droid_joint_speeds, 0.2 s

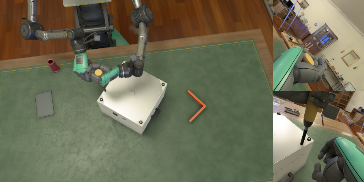R joints 57 18 -50 106 12 -87 73, 581 3 219, 27 27 -92, 95 -25 21, 2, tips 18 34 106, 18 60 108, 6 43 74, -10 40 66, -21 39 60. L joints 68 16 -32 53 129 -67 12, 616 3 391, -50 -86 11, -86 50 -10, 0, tips 36 -63 103, 20 -36 70, 5 -34 69, -9 -33 62, -21 -32 59. Torso joints 242. Base. Camera 1094 150 1296, -36 5 -93, 14 99 0

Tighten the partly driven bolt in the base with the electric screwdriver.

[0.00, 0.00, 0.00, 0.00, 0.00, 0.00, 0.00, 0.97, 0.000, 0.000, 0.000, 0.000, 0.000, 0.000, 0.000, 0.000, 0.000, 0.000, 0.000, 0.000, 0.000, 0.000, 0.000, 0.00, 0.00, 0.00, 0.00, 0.00, 0.00, 0.00, 1.00, 0.000, 0.000, 0.000, 0.000, 0.000, 0.000, 0.000, 0.000, 0.000, 0.000, 0.000, 0.000, 0.000, 0.000, 0.000, 0.000, 0.000, 0.000, 0.00]
